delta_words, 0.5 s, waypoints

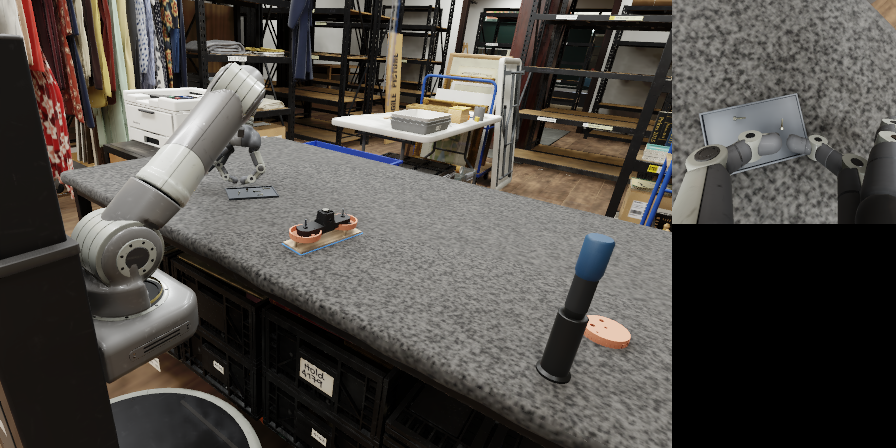R -270 395 1183, -2 92 -40, -99 -6 -9, 5, tips 0 -15 158, 30 123 159, 0 13 160, -30 125 157. Base. Camera 427, 3 40 92, 100 -7 0

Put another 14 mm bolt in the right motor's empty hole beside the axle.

R right 2 down 23 near 19 tipaway 0 close 1t500500500i500502498m500500500
